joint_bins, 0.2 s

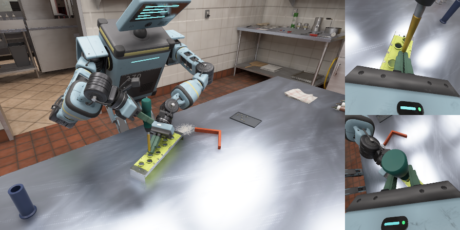R joints 85 40 -24 91 93 -96 -41, 574 -229 220, 13 71 -70, 98 -18 0, 29. L joints 109 0 -102 77 37 -25 -128, 567 -221 64, 43 -74 -52, -87 -50 0, 2. Torso joints 353. Base. Camera 1145 -542 601, -70 52 -49, 60 80 0

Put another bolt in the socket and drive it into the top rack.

137 122 123 109 137 112 101 0 128 128 128 128 128 128 128 0 128 128 128 128
